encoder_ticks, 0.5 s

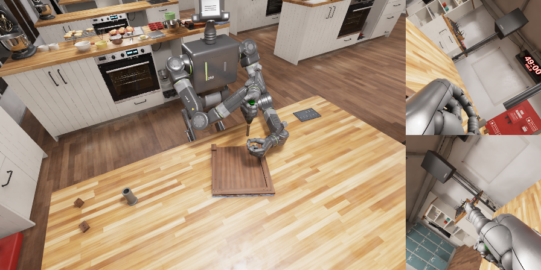R joints 56 -2 -54 100 126 109 -40, 563 -65 399, 100 -2 0, -2 -100 3, 0, tips 66 95 80, 22 43 74, 5 42 74, -11 40 73, -29 45 76. L joints 36 7 -30 63 122 -59 1, 503 -73 174, -48 -86 19, -88 48 -1, 0, tips 18 -42 105, 19 -54 108, 6 -44 63, -10 -43 56, -22 -42 51. Torso joints 282. Base. Camera 1011 -471 850, -68 25 -69, 41 91 -7
2687,2030,1438,3185,3480,3286,1596,0,66,95,80,22,43,74,5,42,74,-11,40,73,-29,45,76,2463,2125,1708,2764,3431,1377,2060,0,18,-42,105,19,-54,108,6,-44,63,-10,-43,56,-22,-42,51,282,0,0,2048

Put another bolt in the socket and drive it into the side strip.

2690,2025,1396,3104,3453,3353,1663,0,64,96,79,23,44,70,5,43,70,-11,40,70,-29,45,74,2463,2125,1708,2764,3431,1376,2059,0,19,-47,101,20,-49,105,6,-45,63,-10,-43,56,-22,-42,51,282,0,0,2048
